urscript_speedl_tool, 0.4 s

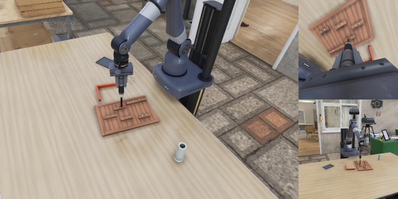R -87 698 854, 0 100 -1, -98 0 -22, 30. Base. Camera 1641, 6 68 73, 100 -8 0

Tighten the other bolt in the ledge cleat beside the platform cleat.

speedl(in_tool([0.000, 0.001, 0.002, 0.00, 0.00, 0.00]), a=5)
rq_move(253)
set_base([0.000, 0.000, 0.000])
